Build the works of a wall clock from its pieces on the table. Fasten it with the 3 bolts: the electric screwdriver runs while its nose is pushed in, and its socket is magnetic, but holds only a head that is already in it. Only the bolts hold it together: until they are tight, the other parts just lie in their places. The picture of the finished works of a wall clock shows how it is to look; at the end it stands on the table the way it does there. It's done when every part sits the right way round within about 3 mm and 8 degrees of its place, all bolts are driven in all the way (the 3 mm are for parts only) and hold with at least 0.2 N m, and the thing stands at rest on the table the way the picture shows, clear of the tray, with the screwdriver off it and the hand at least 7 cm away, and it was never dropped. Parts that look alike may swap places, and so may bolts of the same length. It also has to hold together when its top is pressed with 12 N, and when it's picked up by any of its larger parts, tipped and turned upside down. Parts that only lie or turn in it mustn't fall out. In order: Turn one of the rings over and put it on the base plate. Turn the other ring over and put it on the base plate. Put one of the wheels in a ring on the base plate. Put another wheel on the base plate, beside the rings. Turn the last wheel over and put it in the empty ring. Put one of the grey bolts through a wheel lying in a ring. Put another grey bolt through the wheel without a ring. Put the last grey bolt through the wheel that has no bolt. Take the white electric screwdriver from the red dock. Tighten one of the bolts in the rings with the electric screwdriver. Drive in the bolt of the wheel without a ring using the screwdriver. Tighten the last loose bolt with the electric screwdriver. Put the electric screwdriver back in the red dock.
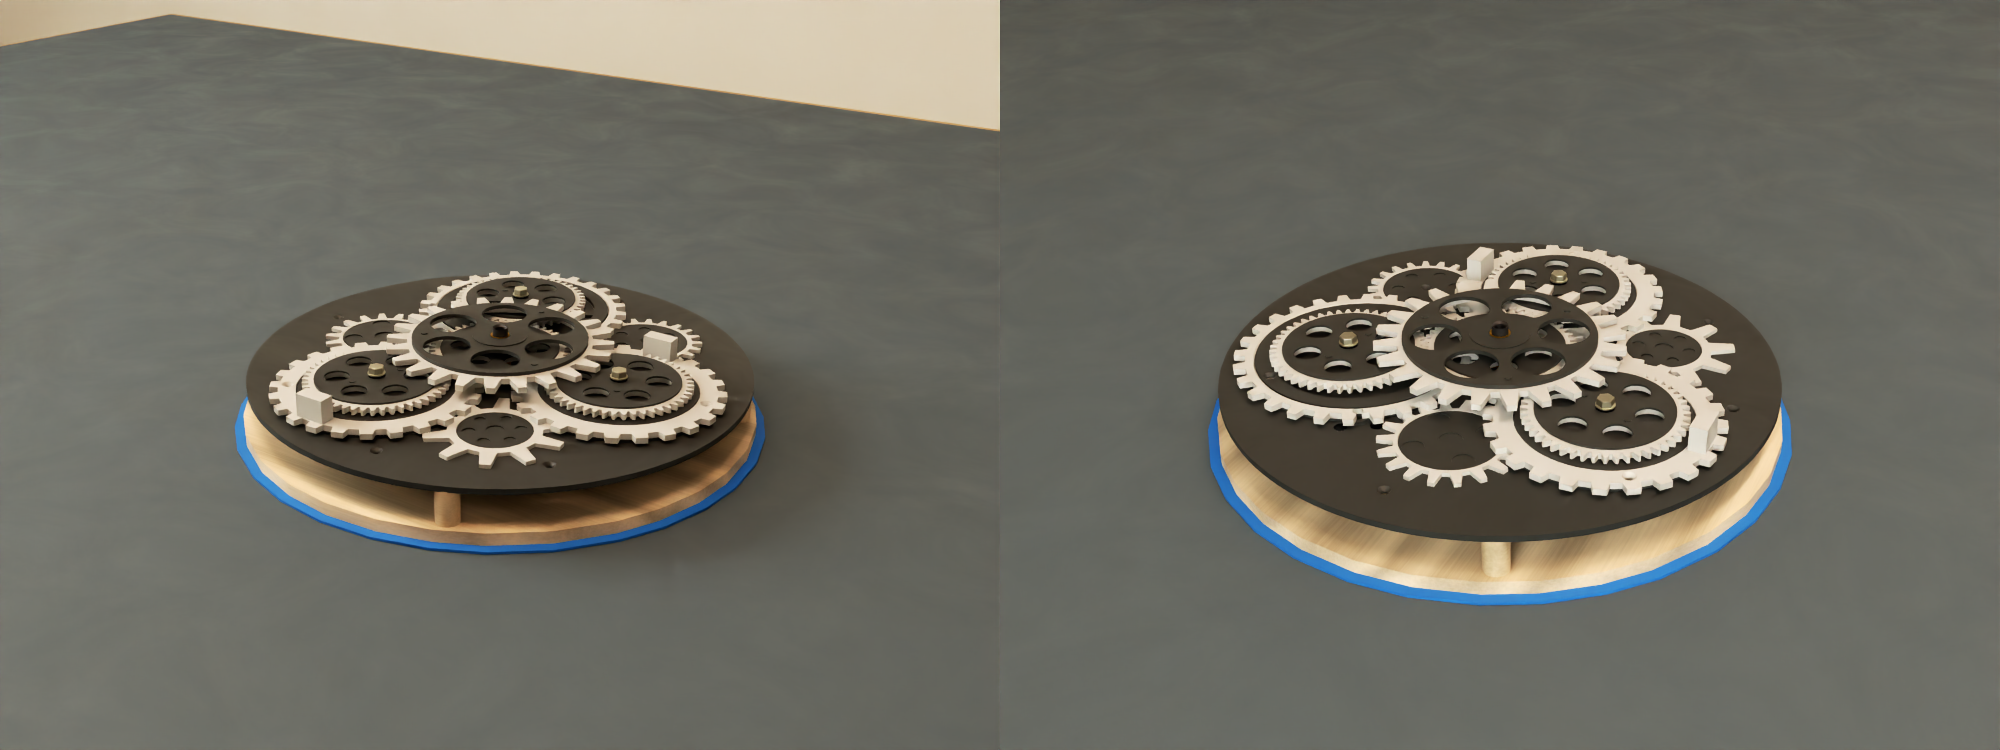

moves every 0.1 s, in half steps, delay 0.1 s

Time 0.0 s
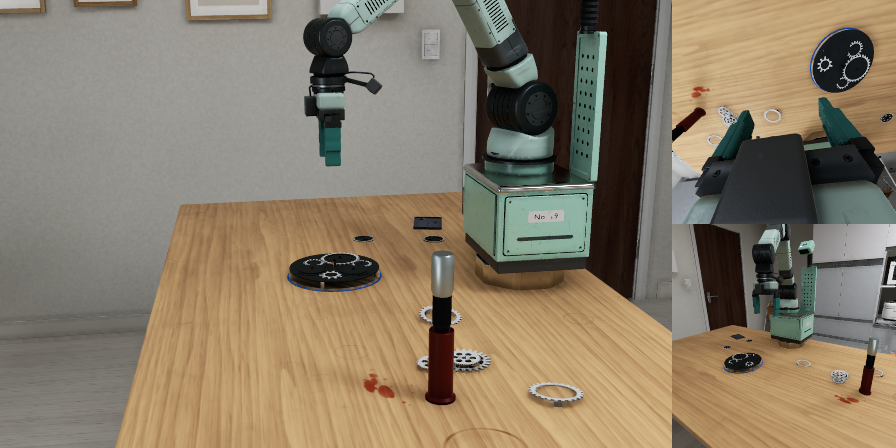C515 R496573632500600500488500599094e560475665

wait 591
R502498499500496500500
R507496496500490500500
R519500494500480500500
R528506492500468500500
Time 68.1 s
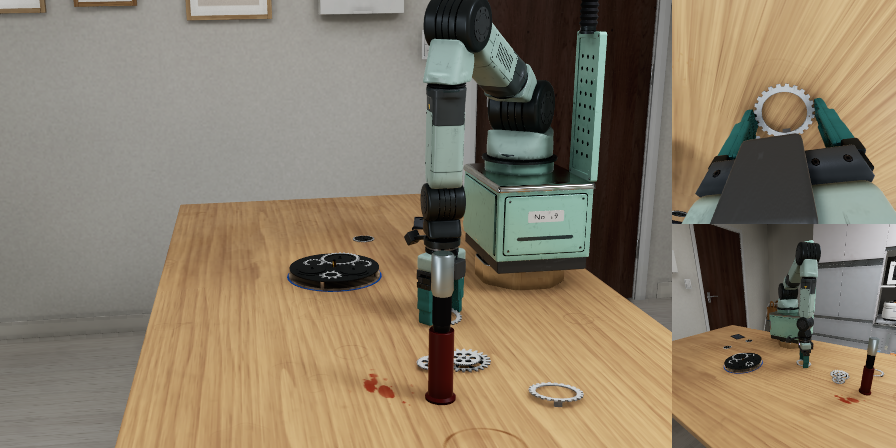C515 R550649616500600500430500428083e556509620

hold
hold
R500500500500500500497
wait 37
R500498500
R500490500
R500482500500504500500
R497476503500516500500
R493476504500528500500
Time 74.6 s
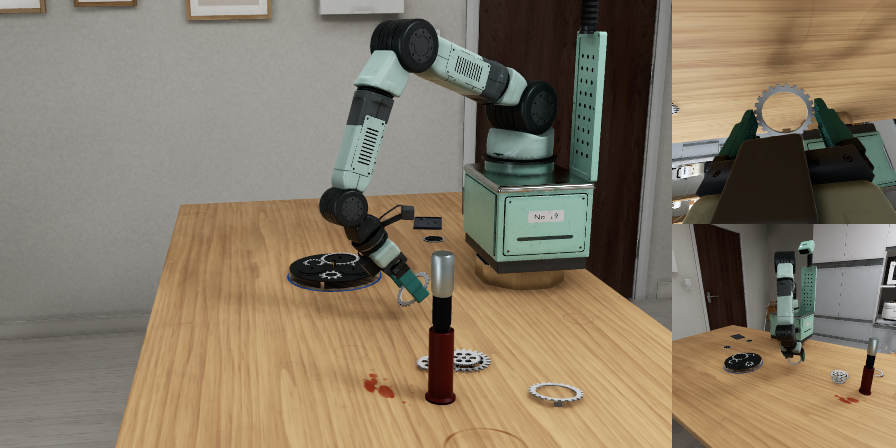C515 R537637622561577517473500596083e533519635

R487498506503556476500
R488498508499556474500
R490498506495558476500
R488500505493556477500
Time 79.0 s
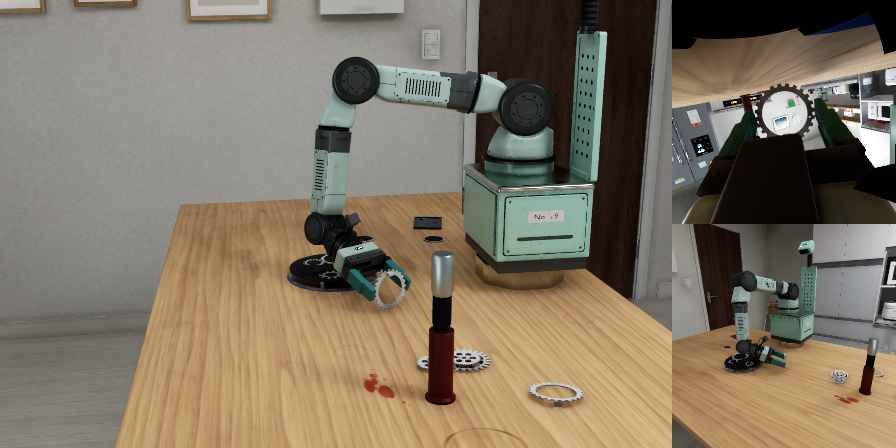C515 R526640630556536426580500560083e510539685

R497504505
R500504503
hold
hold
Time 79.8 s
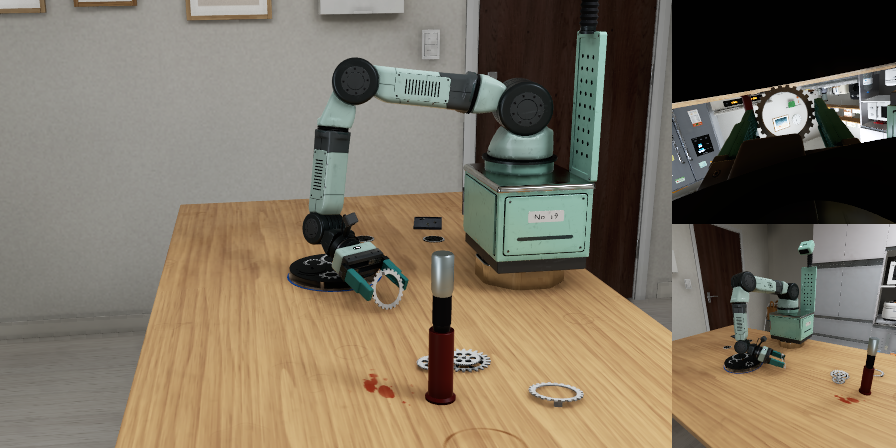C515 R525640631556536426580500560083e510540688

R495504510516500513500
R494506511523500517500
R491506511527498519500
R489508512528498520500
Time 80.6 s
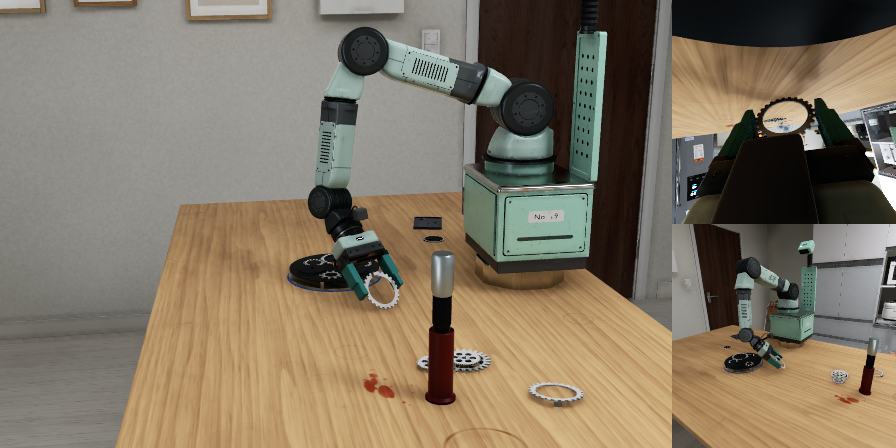C515 R522642636543570443580500560083e515523679

R491510511528500520500
R492510509527500522500
R492510509527500522500
R494512508530500522500
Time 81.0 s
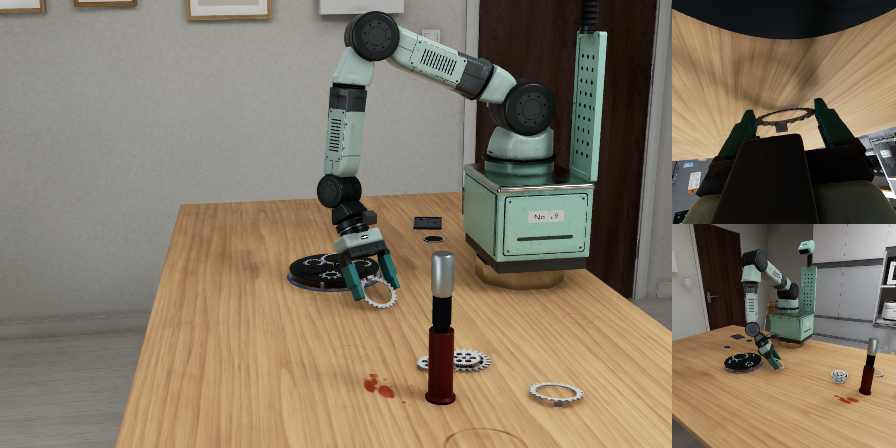C515 R520645638531586459580500560083e519515671

R497514505528500520500
R495512504528500520500
R497512503528500520500
R497510503526500517500
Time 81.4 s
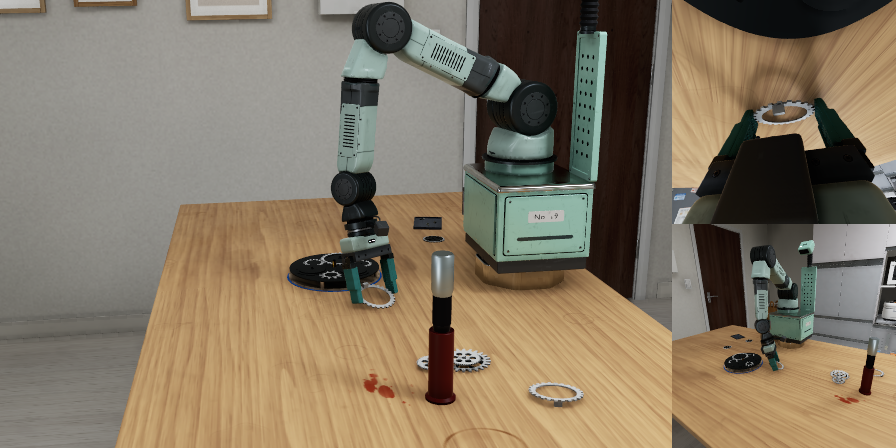C515 R518647640516597479580500560083e524511659

R500510503522500516500
R498508501517500514500
R500506500513500509500
R502504499508498506500
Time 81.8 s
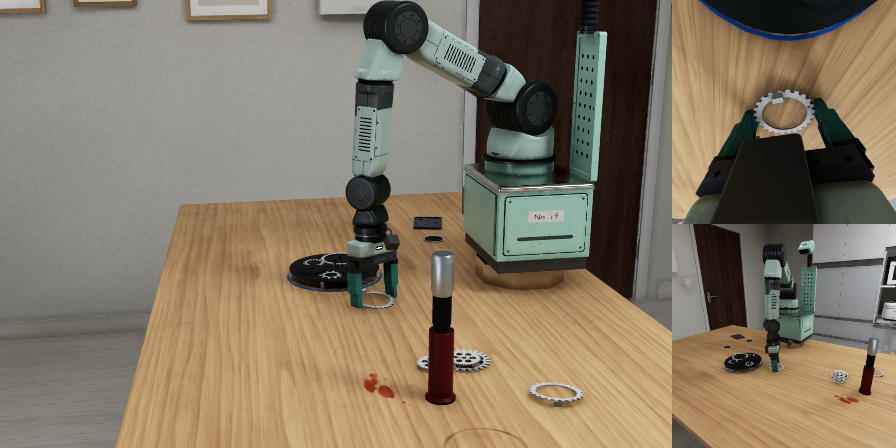C515 R518649640504600496580500560083e530510646

R501502502505500503500
hold
hold
R500502500500500500500
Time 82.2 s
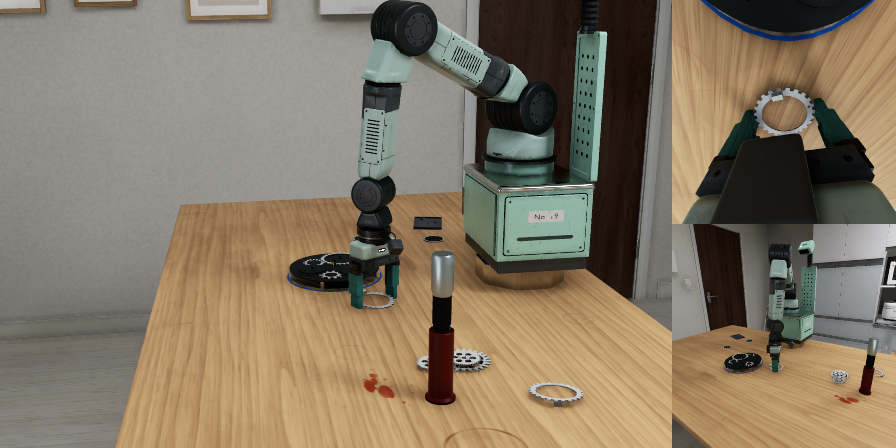C515 R518649640500600500580500560083e533510642

hold
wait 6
R500502500500500500511
hold
hold
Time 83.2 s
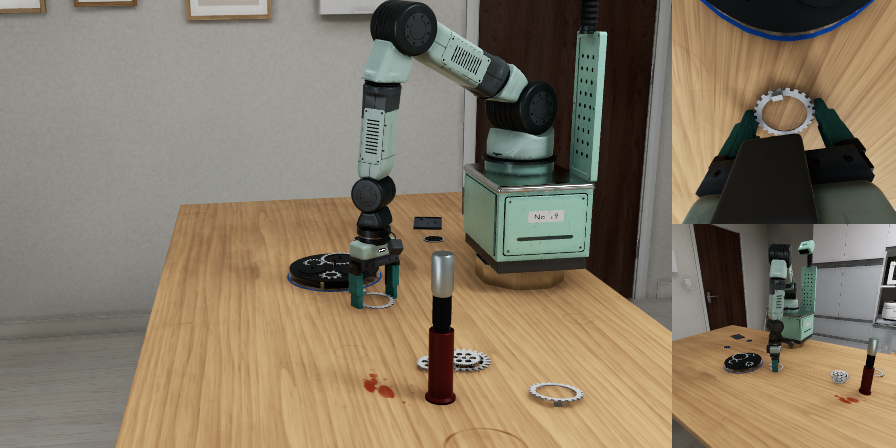C515 R518649640500600500580500560083e533510642

hold
R500500500
R500494500
R500488503500498500497
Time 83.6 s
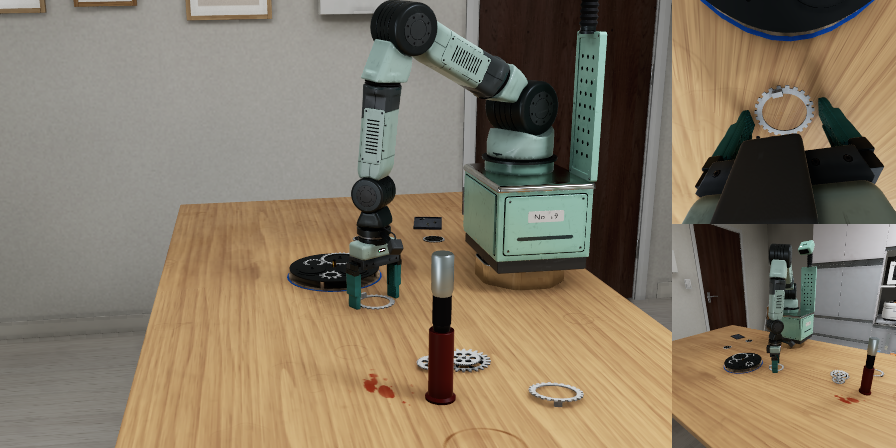C515 R518649640500600500580500560094e533510642

R494478508
R486470515500496500500
R481474521500494500497
R480484528500492500500
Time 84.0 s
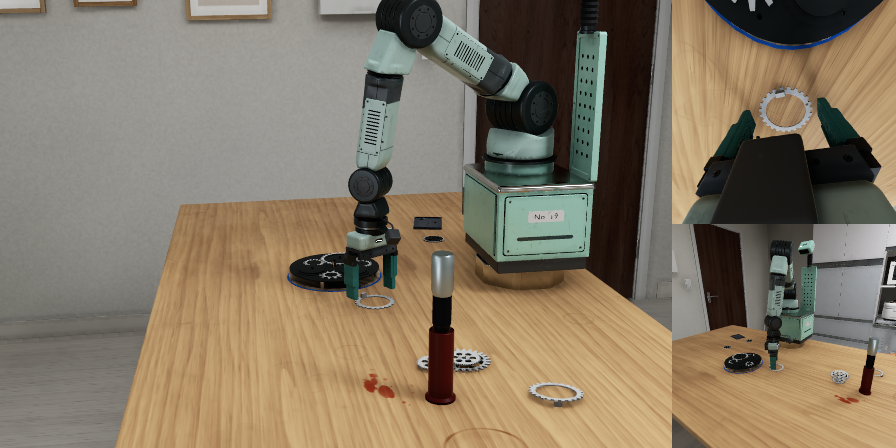C515 R516644642500600500578500562088e535507642

R481496524500494500497
R488504513500496500500
R494508508500498500497
R497508503
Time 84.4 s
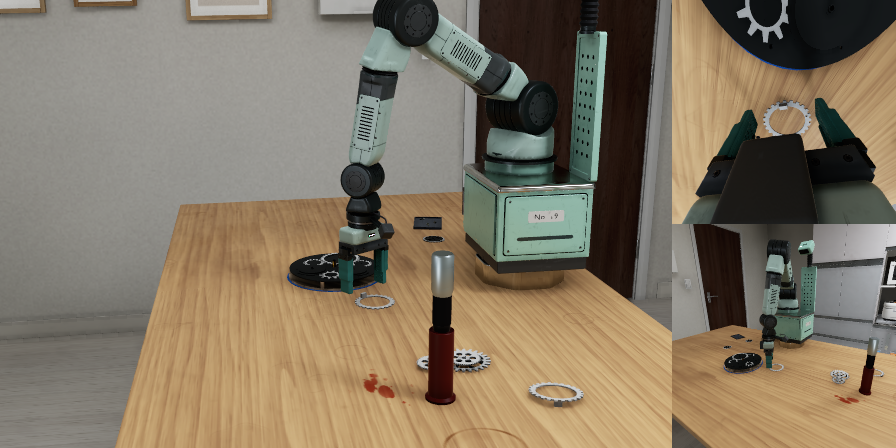C515 R513644647500600500576500565082e534506645

R500506500500500500497
hold
R500500500500500500497
hold
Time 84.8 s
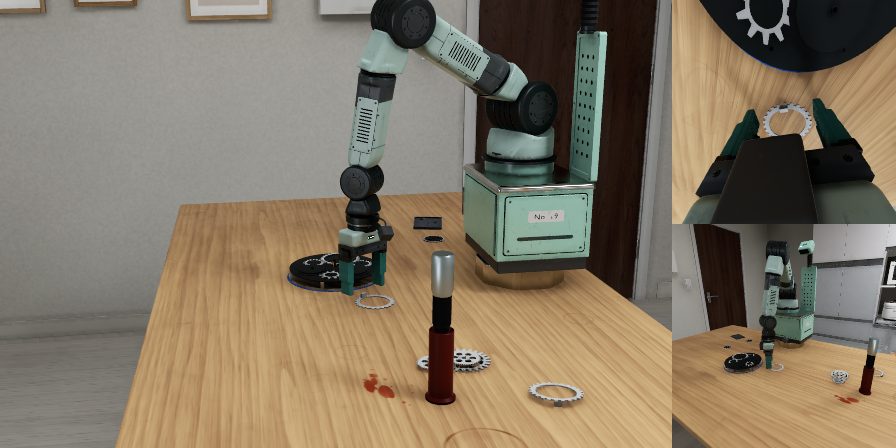C515 R513645647500600500576500565076e533507646

R500500500500500500497
hold
R500500500500500500497
hold
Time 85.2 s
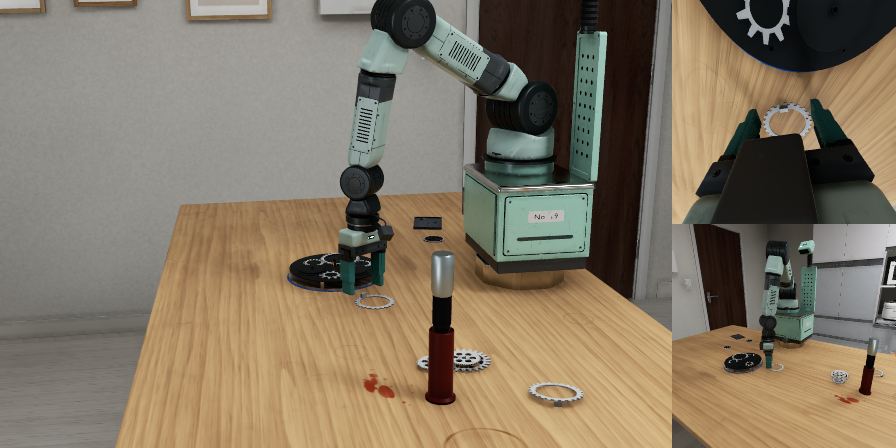C515 R513645647500600500576500565070e533507646

R500500500500500500497
hold
R500500500500500500497
hold
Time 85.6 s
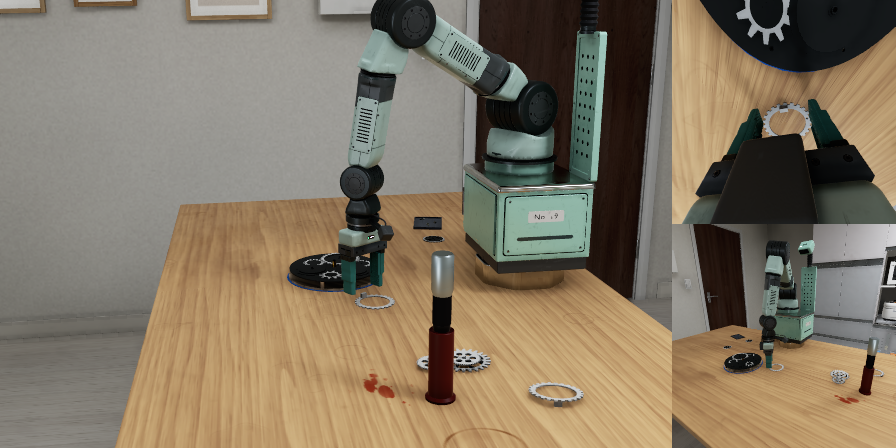C515 R513645647500600500576500565064e533507646

R500500500500500500497
hold
R500500500500500500497
hold
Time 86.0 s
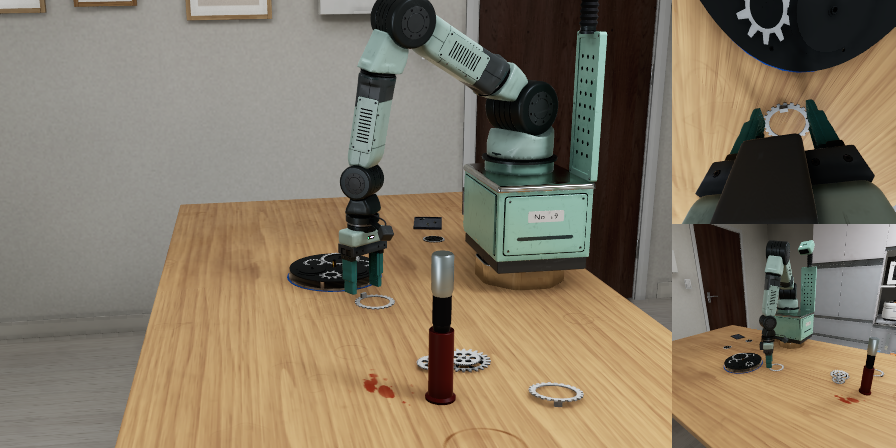C515 R513645647500600500576500565058e533507646

R500500500500500500497
hold
R500500500500500500497
hold
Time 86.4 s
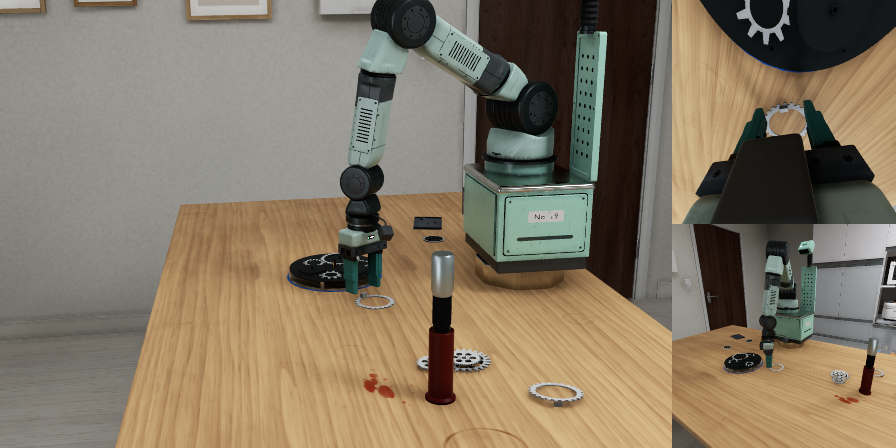C515 R513645647500600500576500565052e533507646

R500500500500500500497
hold
R500500500500500500497
hold
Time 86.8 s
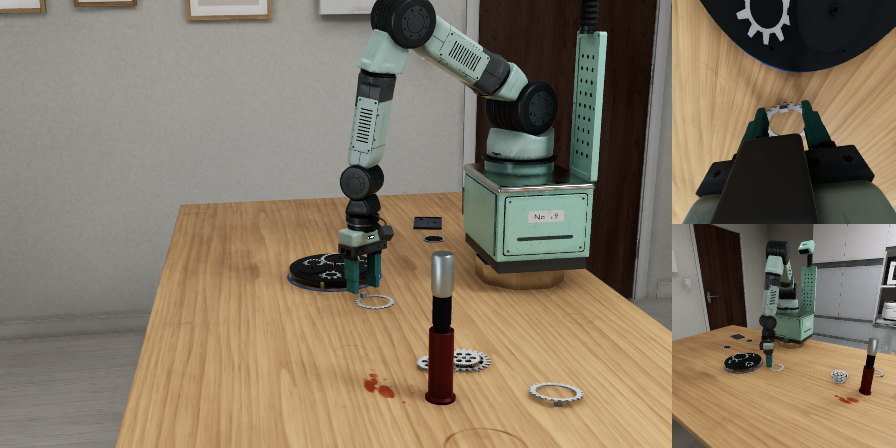C515 R513645647500600500576500565046e533507646

R500500500500500500497
hold
R500500500500500500497
hold
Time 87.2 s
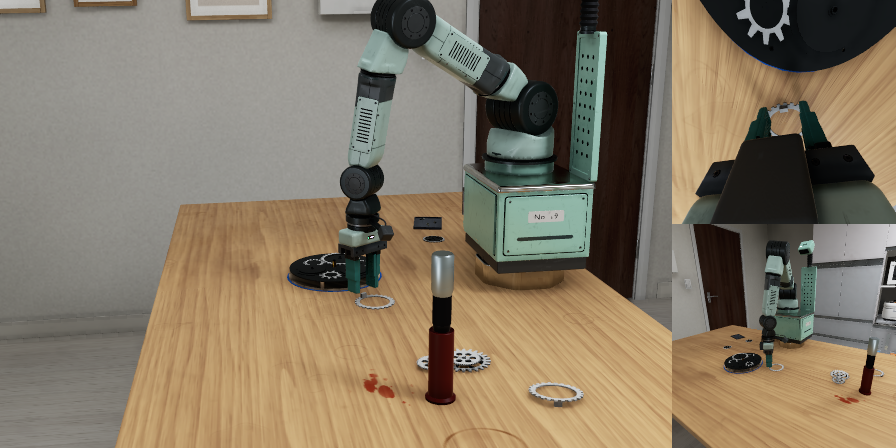C515 R513645647500600500576500565040e533507646

R500500500500500500497
hold
R500500500500500500497
hold
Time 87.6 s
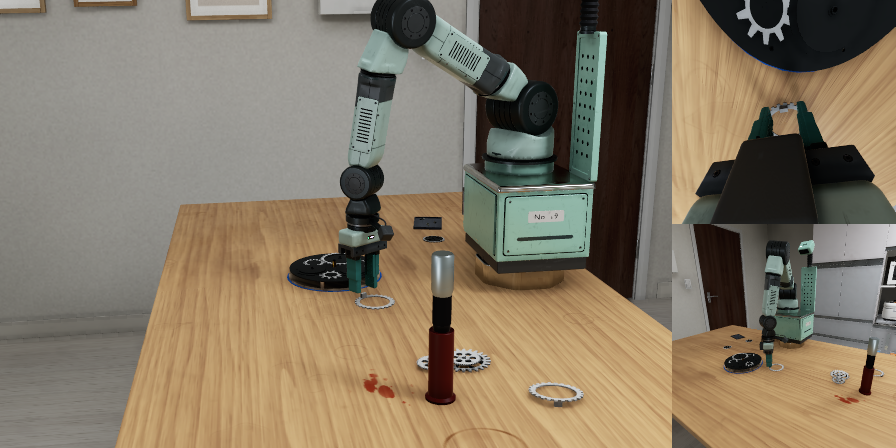C515 R513645647500600500576500565034e533507646

R500500500500500500497
hold
R500500500500500500495
R500504500
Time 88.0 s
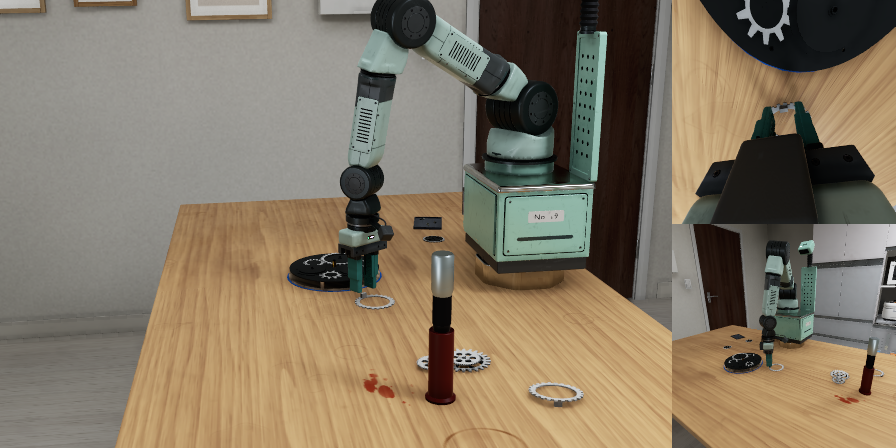C515 R513645647500600500576500565026e533507646

R502508499
R500512497500502500500
R502512496
R502510496
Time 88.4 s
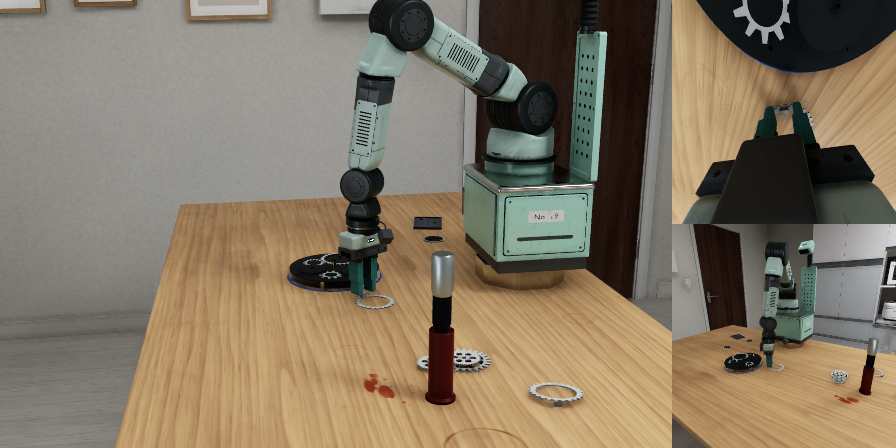C515 R513647647500600500576500565026e532508646

R500508497
R500506500
R498504501
hold
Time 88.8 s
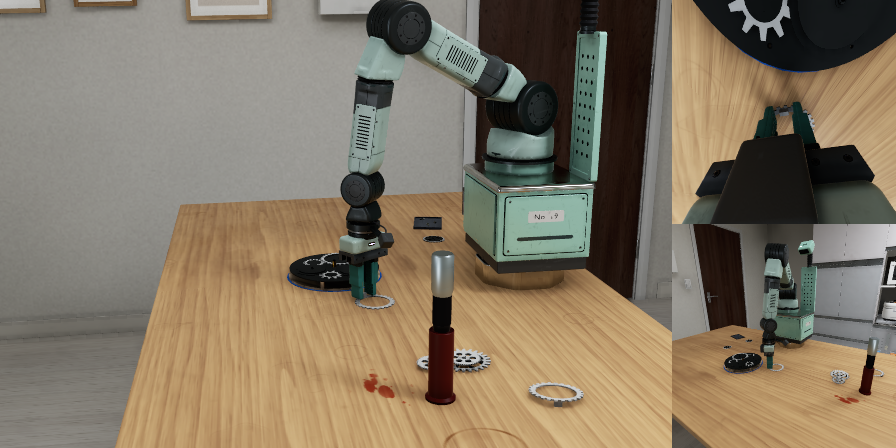C515 R513648646500600500576500565026e531510646

R500502500
R500502500501500502474
hold
hold
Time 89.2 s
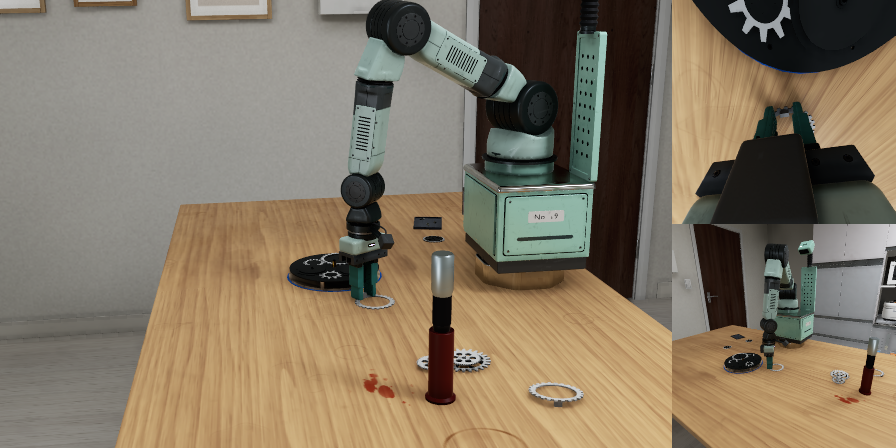C515 R513649646500600500576500565026e531510646

hold
hold
hold
hold
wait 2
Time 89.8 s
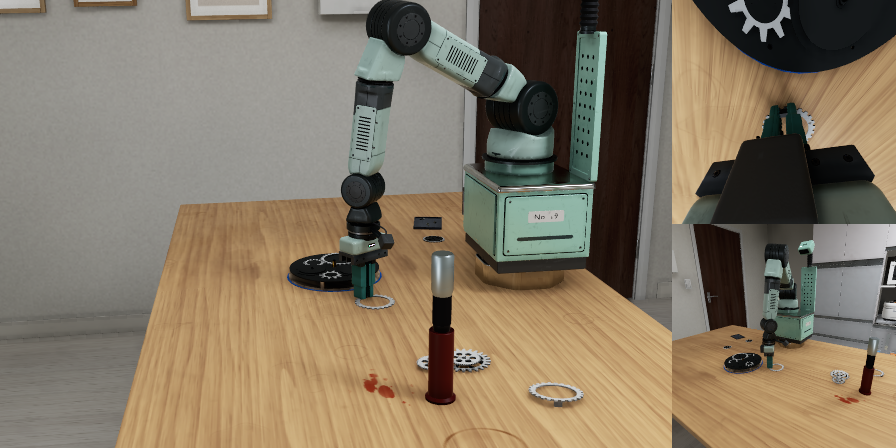C515 R513649646500600500576500565011e531510646

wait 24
R500494500
R501488502
R498472504500504500500
R495454507500508500500
R488444513500516497500
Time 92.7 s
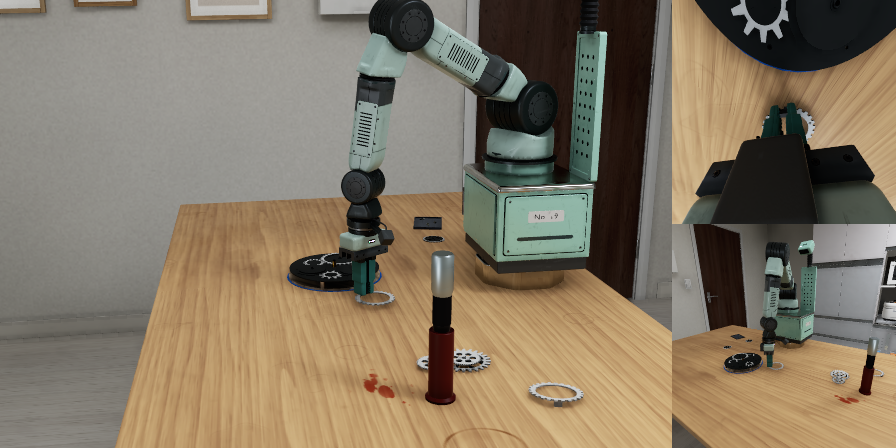C515 R513645647499600500577500564011e533507645

R479440521502524499500
R470448529500532500500
R465458536500540500500
R466468540500546500500
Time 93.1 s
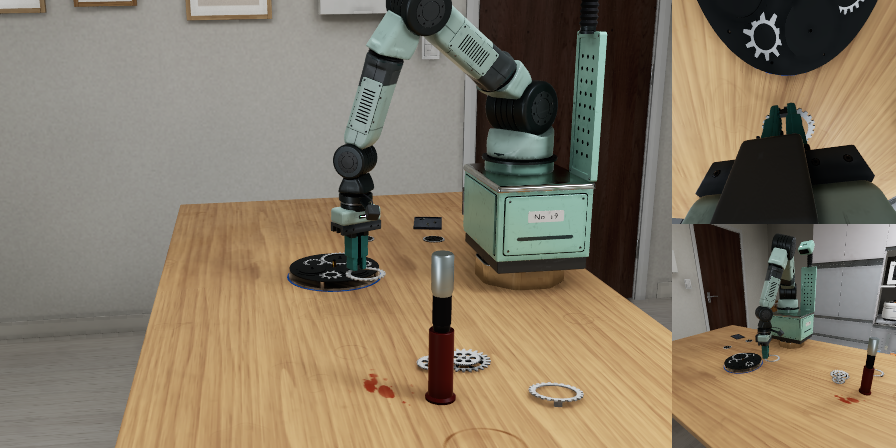C515 R508633651500600500587500549011e540500643

R471476543500548500500
R478482545500550500500
R488488547503550500500
R498494549503550500500
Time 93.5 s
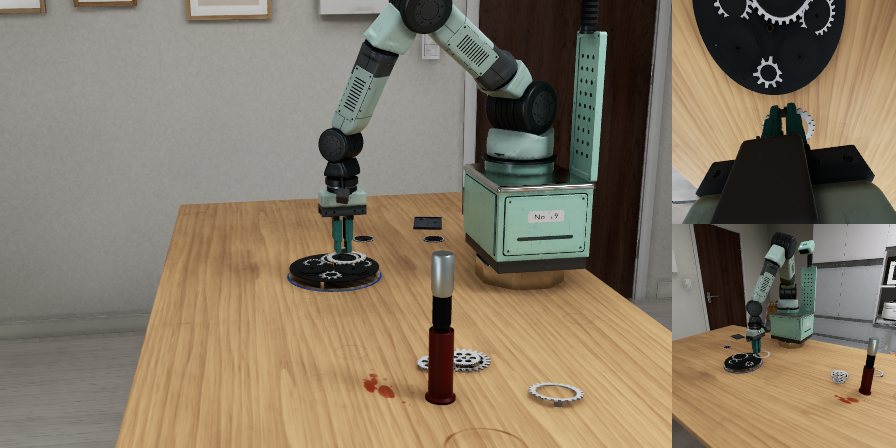C515 R502627660500600500599500515011e541498644

R508498549500552500500
R519504547500550500500e491502511
R529512543500548500500
R534520542500548500500
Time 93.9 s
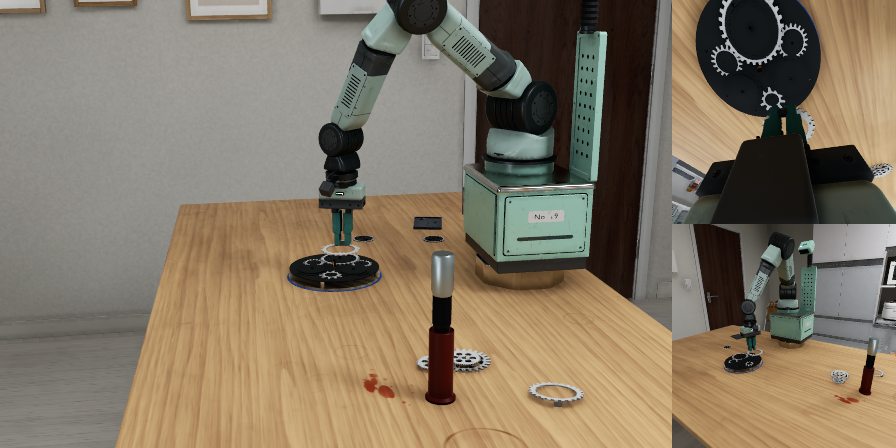C515 R503626671500600501597500476011e539499646

R535526541500546500500
R532532533502538499500
R529534528502530499500
R520534517500520500500
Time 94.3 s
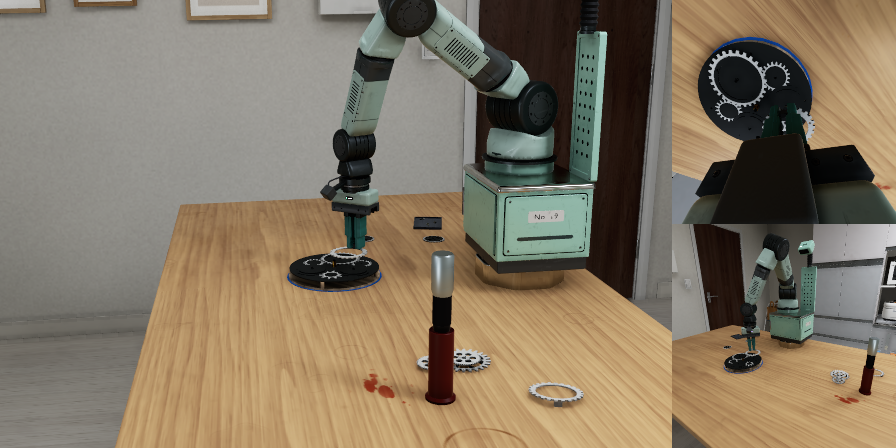C515 R510632680501600501584500445011e535501651

R513534509500510500500
R505526503500504500500
R501516502
R500508500
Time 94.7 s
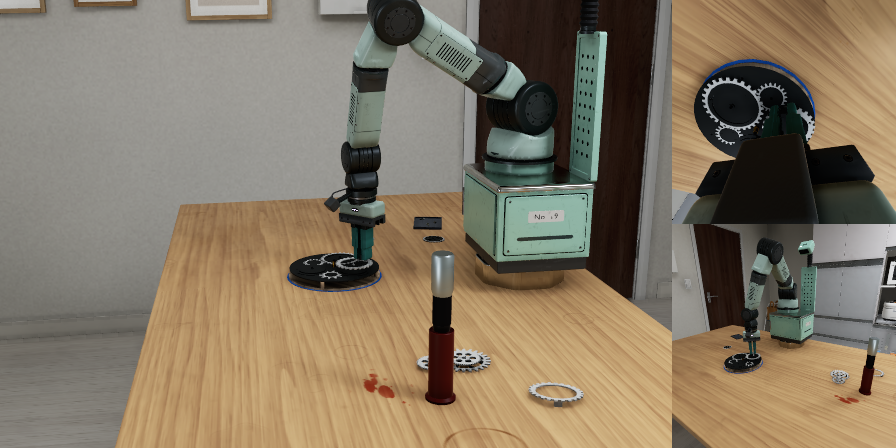C515 R514639682501600501578500437011e529505656

hold
hold
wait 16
R500502500
R500506500
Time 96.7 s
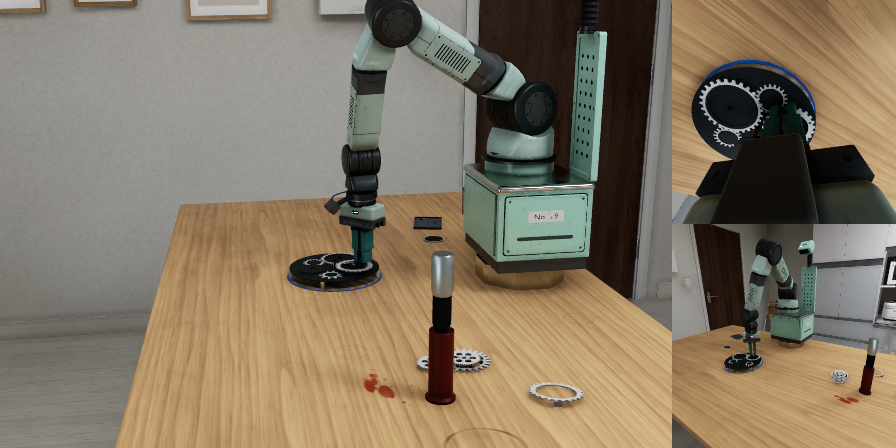C515 R514640682501600501578500437011e529505657

R499508498e496508498
R499508498498500501500
R500508500
R501506502
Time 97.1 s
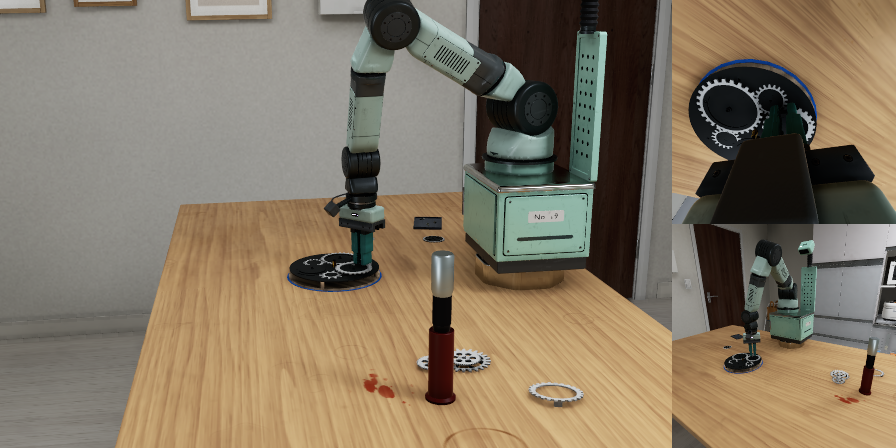C515 R513642682501600500578500437011e528507657

R498504501
R500504500
R499504498
R497502497
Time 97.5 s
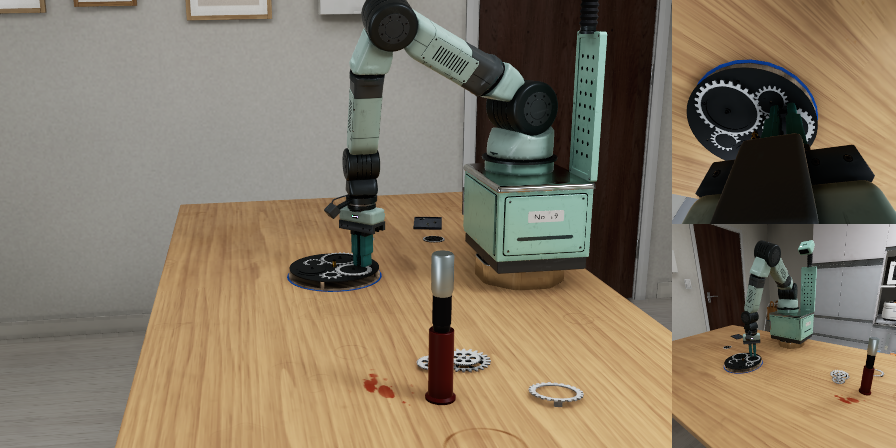C515 R513643682500600500578500437011e527507658

hold
R497502497
hold
hold
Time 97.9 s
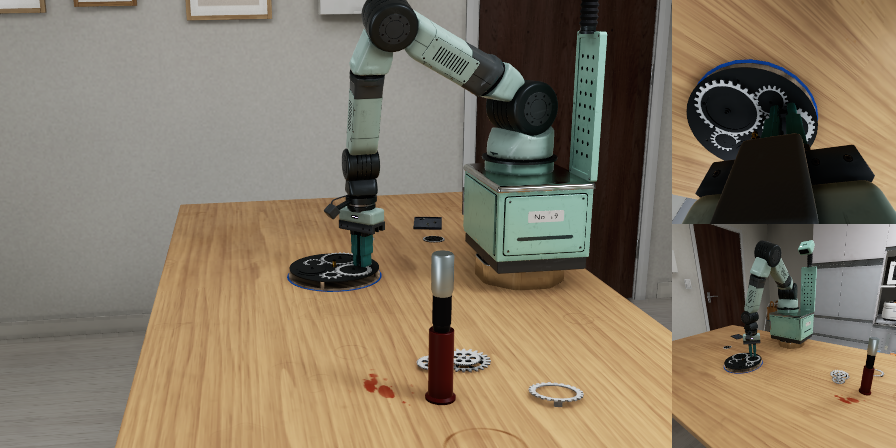C515 R513643682501600501578500437011e527507657

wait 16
R497502497500500500514
R497502497500500500511
R497502497498500501500
hold
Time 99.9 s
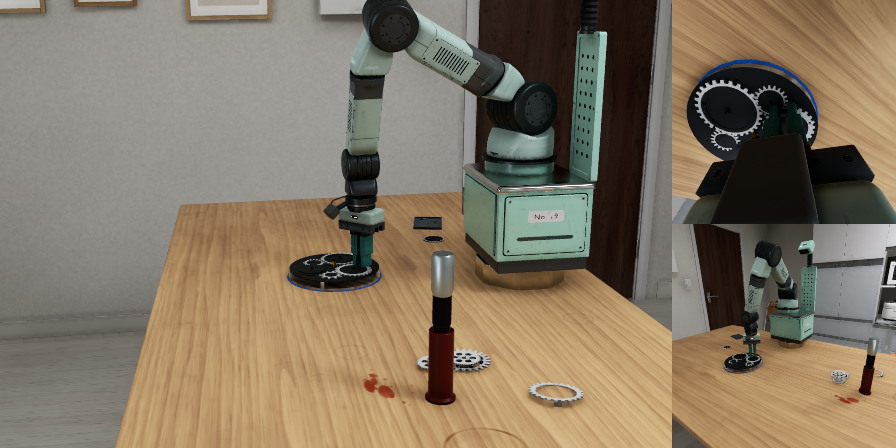C515 R513643682501600501578500437019e527508656

hold
hold
R500498500
R500496500
R500492500
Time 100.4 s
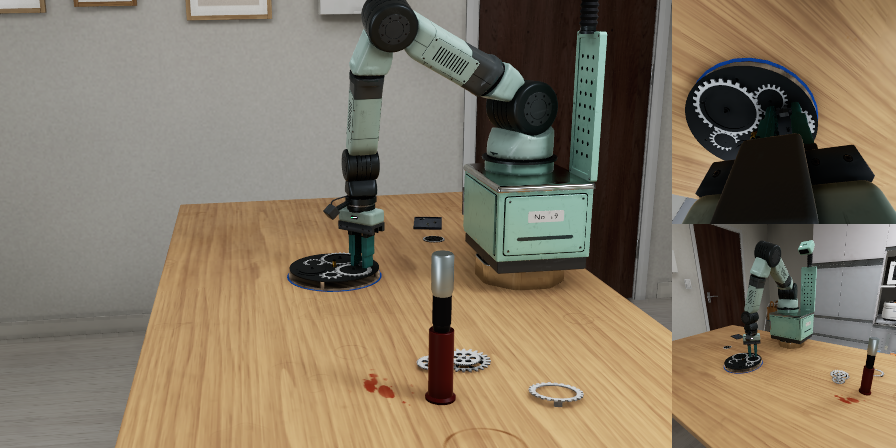C515 R513643682500600500578500437022e527507657

R500488503
R500488503
R500490500
hold
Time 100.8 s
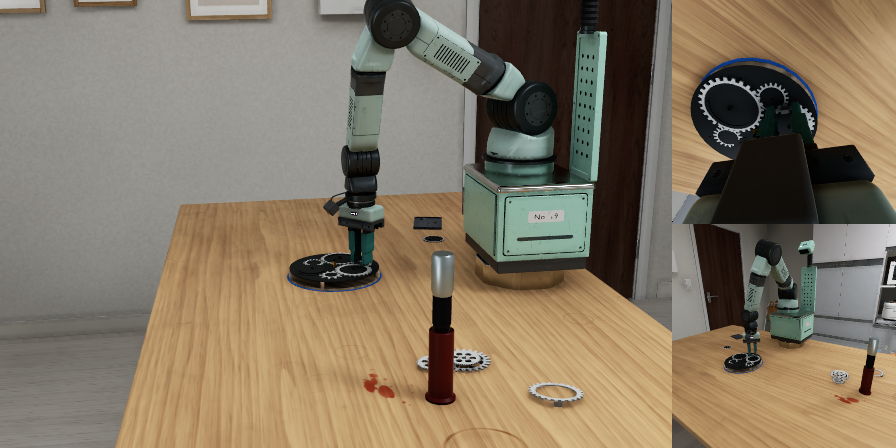C515 R513641682500600500578500437022e528506657

hold
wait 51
R502498499500500500540
R502492496500500500540
R505486488500500500540
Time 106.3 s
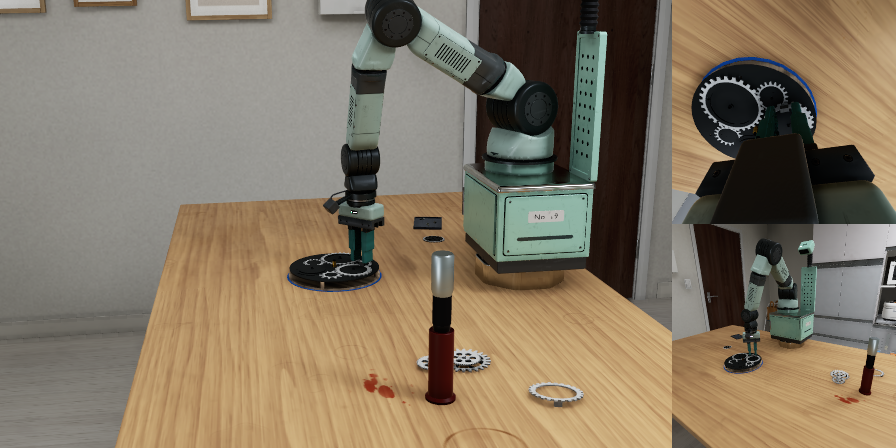C515 R513640682500600500578500437022e529505657

R512480468500498500540
R519478449500496500540
R528478431500494500535
R536482416500492500500e552476444
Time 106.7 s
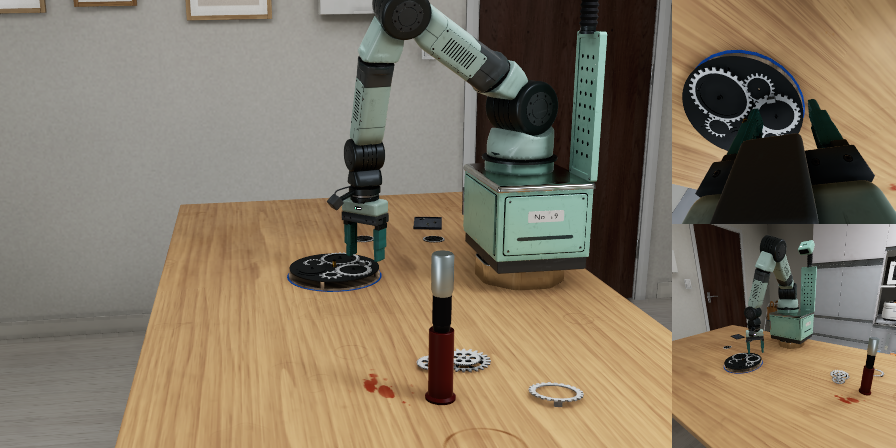C515 R516636675500600500579500438073e534501652

R539484408500492500500
R541486401500492500500
R541490404500494500500
R540494402500492500500
